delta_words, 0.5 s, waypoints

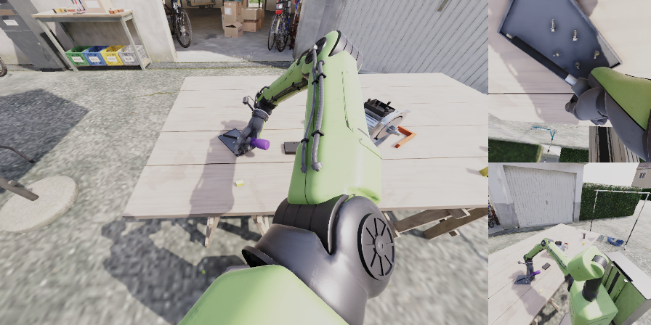R -31 414 421, -64 -4 -77, 13 98 -16, 0, tips 19 61 119, 15 66 125, 6 41 74, -10 36 68. Base. Head -48 50. Camera 474, 0 77 64, 100 0 0

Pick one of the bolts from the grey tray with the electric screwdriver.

R right 11 up 12 near 4 tipnear 4 cw 1 tipleft 2t501518489i506468485m500500497r500502495 B500500500 E500500
